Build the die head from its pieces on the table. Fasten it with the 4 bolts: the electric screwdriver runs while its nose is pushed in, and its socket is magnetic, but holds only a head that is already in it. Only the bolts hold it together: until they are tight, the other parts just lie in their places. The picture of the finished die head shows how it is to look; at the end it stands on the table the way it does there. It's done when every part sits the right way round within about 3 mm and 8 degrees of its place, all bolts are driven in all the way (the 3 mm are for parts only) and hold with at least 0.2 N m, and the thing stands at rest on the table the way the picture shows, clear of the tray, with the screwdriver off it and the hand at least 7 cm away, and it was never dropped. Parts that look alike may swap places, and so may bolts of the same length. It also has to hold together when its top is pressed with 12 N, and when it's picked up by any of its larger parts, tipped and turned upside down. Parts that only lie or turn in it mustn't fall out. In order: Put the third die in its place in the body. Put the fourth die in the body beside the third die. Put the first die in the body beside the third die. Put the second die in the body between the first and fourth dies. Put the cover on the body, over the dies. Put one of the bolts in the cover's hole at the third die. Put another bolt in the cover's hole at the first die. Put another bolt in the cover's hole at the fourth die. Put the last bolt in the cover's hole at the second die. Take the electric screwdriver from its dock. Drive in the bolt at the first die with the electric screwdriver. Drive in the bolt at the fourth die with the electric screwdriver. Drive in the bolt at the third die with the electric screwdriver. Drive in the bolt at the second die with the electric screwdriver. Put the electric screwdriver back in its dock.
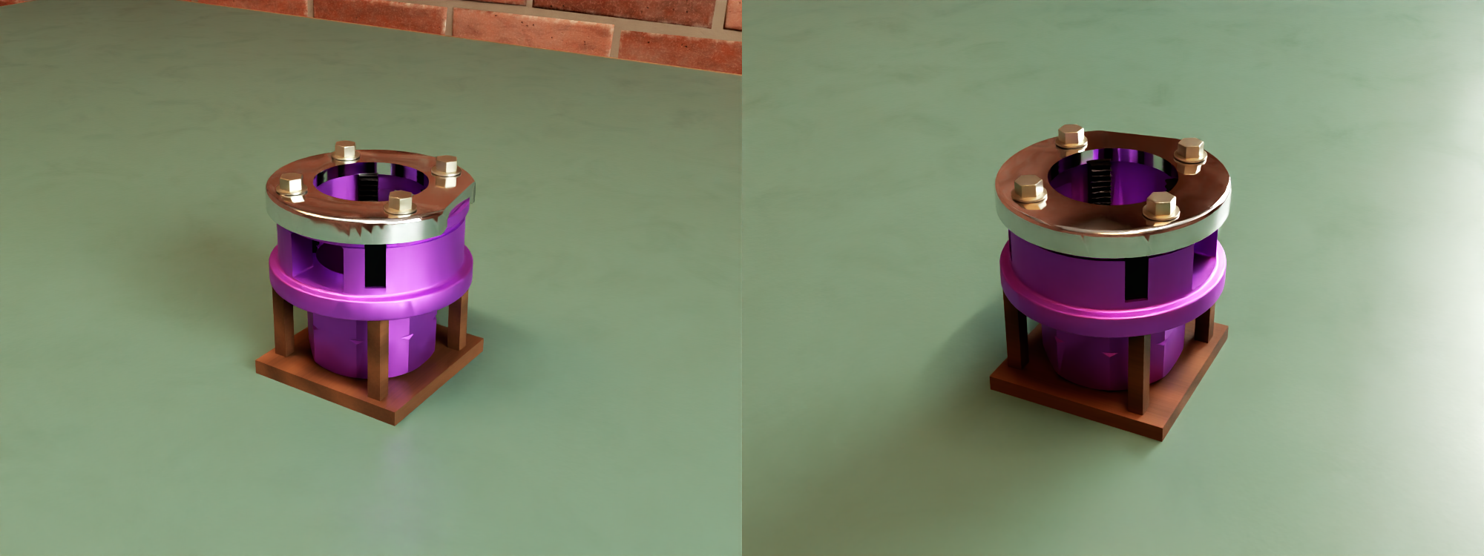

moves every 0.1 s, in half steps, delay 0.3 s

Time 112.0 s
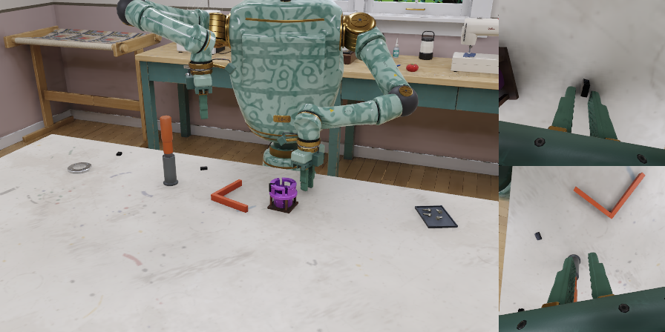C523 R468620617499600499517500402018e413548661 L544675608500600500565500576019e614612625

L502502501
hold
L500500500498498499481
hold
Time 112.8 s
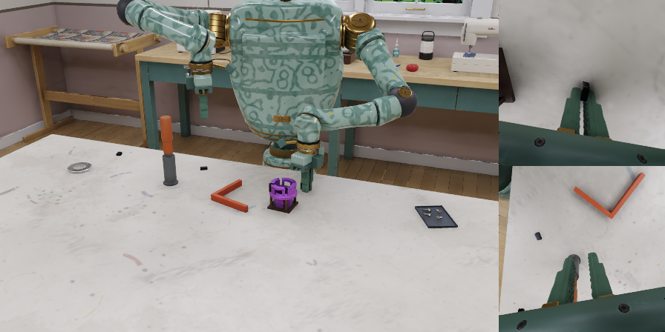C523 R468620617499600499517500402018e413548661 L544677608500600500564500577007e614613625

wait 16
L500492500500502500500
L497474497499504502500
L491454485498508506500
L483438467497518512500
L476430453498526516500
L474426448494530519500
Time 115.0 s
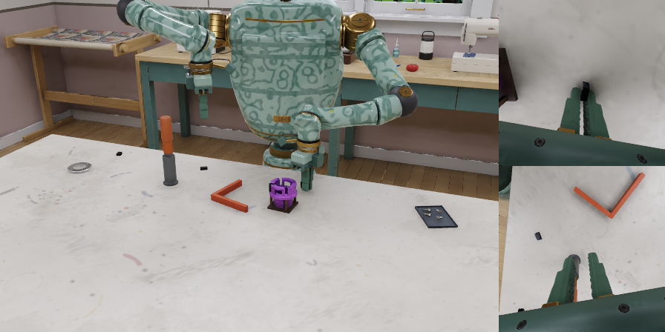C523 R468620617499600499517500402018e413548661 L544673607499600499566501575007e615610624

L474432448492530520500e499486493
L474450446490530520500
L473470446490530520500
L473486446488530519500
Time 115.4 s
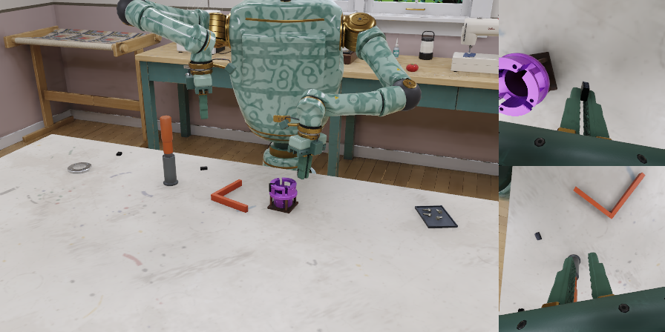C523 R468620617499600499517500402018e413548661 L539658597486599497579513560007e615605621

L473494446486528518500
L474496448486528518500
L475498451486528518500
L477500452484524517500
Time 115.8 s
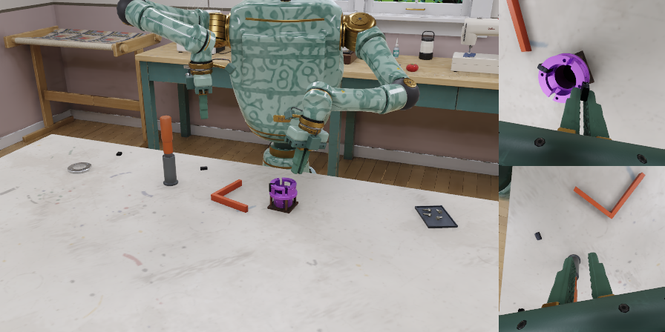C523 R468620617499600499517500402018e413548661 L533652586473596495587526542007e613606621

L482506460486518514500
L489516478493512508500
L495518491497506503500
L499510497
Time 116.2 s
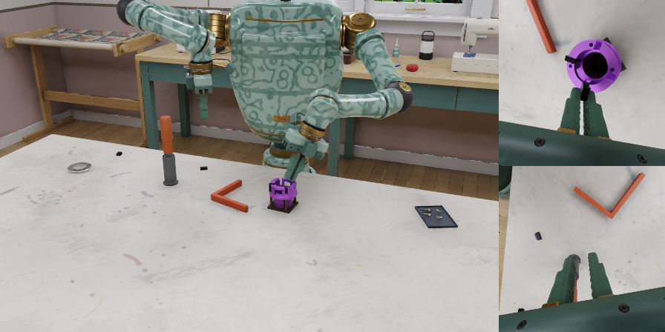C523 R468620617499600499517499402018e413548661 L527652574458590492589543519007e608609621

hold
hold
hold
hold
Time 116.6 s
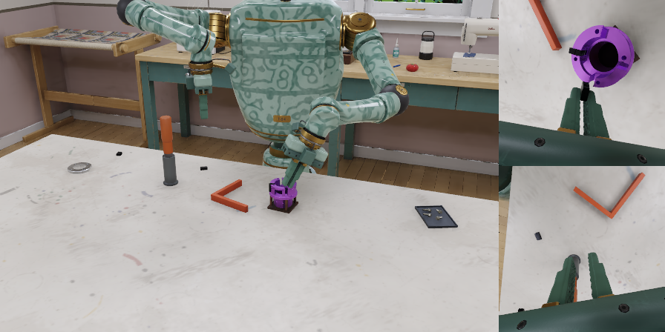C523 R468620617499600499517500402018e413548661 L526655572456589492588545514007e607610621

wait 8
L500504500
L500512500
L500516500
L502512501
L502506501
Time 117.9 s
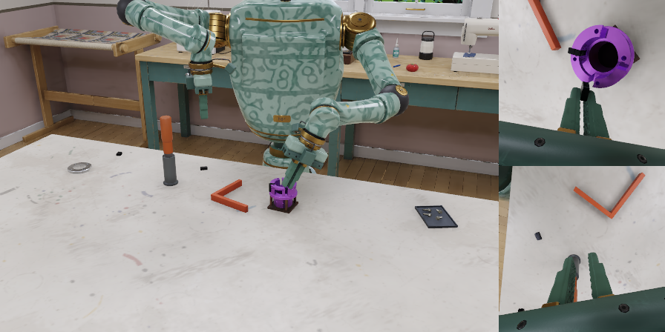C523 R468620617499600499517500402018e413548661 L526656571456589492588545514007e606611622

L502502501
L502502501501500498500
L504500502502500496500
L504500502502500490500
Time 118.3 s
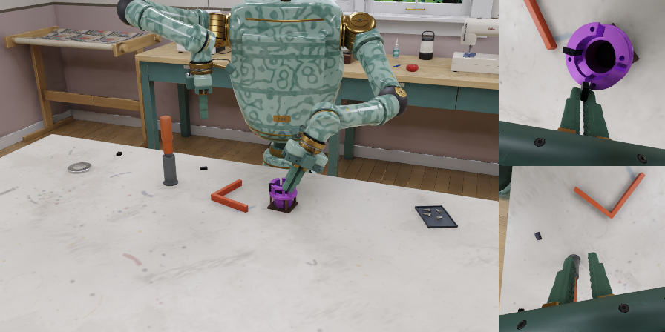C523 R468620617499600499517500402018e413548661 L527658571456589492588545514007e606612622

L503500503503500482500
L501502503504500474500
L502502501507500468500
L500502500505500466500
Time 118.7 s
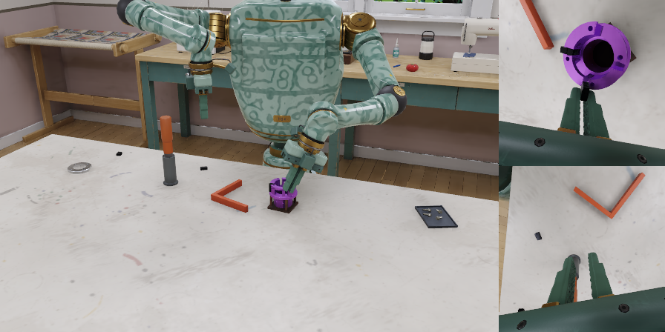C523 R468620617499600499517500402018e413548661 L527659572461592493591540514007e605611621

L500502500505500467500
L500502500503500471500
L500502500503500477500
L500500500502500484500
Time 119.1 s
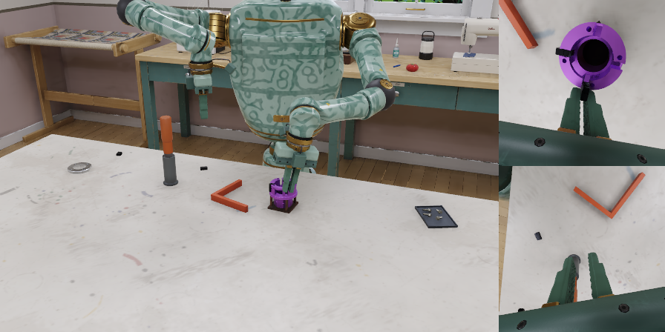C523 R468620617499600499517500402018e413548661 L527659572484599498597516516007e595605617

L499498502
hold
hold
hold
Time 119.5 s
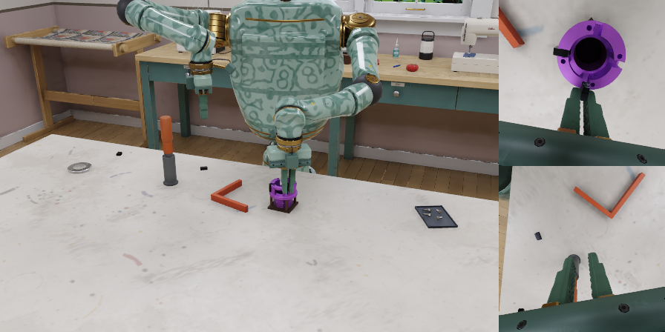C523 R468620617499600499517500402018e413548661 L527660572500600500599500516007e585601615

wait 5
L500500500500500504500
L500500500499498508500
L499504502500498506500
L499508502
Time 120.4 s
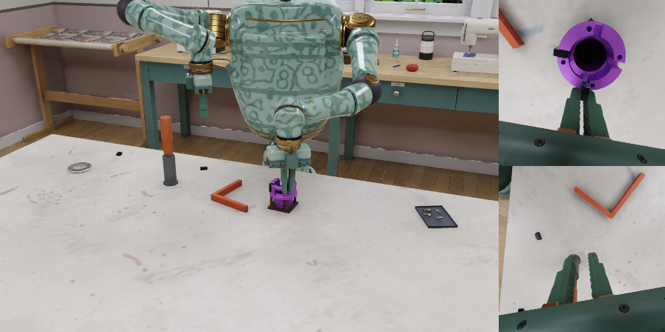C523 R468620617499600499517499402018e413548661 L527660572498600500599502516007e586601615

L499510502
L499510502501500498500
L499512502500500496500
L499512502
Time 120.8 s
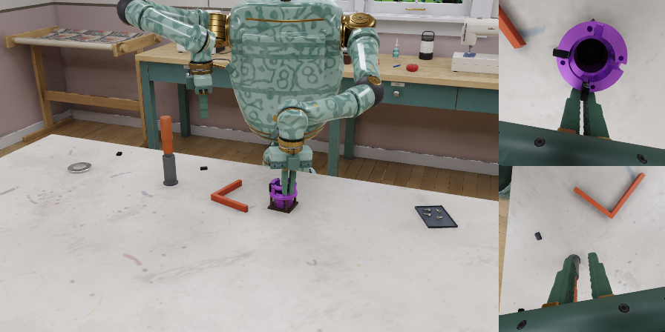C523 R468620617499600499517500402018e413548661 L527661572496600500599504517007e587602616

L499512502501500498500
L499506502501500498500
L499504502499500497514
L499500502500500500512
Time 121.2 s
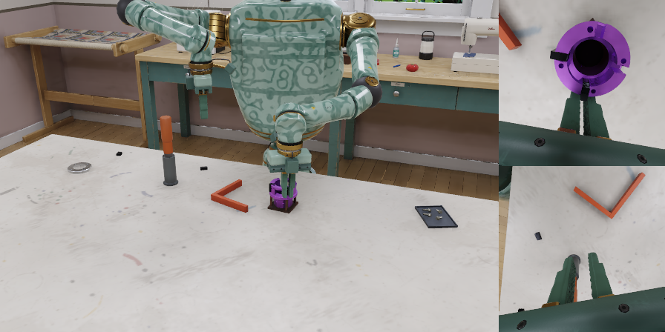C523 R468620617499600499517500402018e413548661 L527663572498600500599502517007e585603616

hold
hold
hold
hold
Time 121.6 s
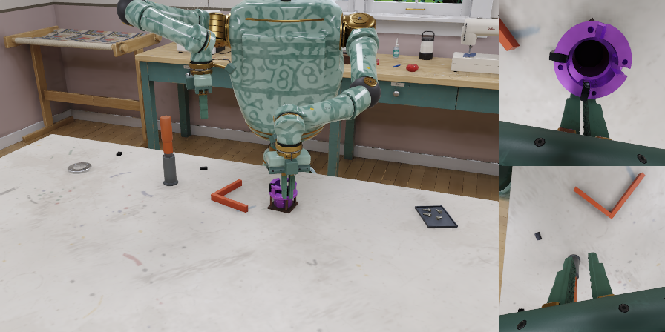C523 R468620617499600499517500402018e413548661 L527664572499600501599501516007e584603616

hold
hold
hold
hold
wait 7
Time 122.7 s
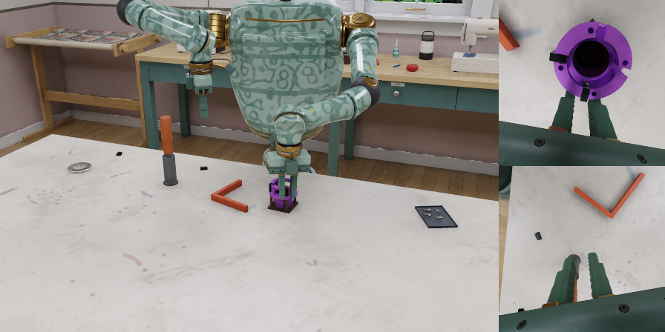C523 R468620617499600499517500402018e413548661 L527664572498600501599501516019e584603616

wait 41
R500500500
R491500485 L501498498
R479500468 L502496494
R463498444 L500490494
R452498422 L502482496
R445498413 L501474498
R441500411 L503468499
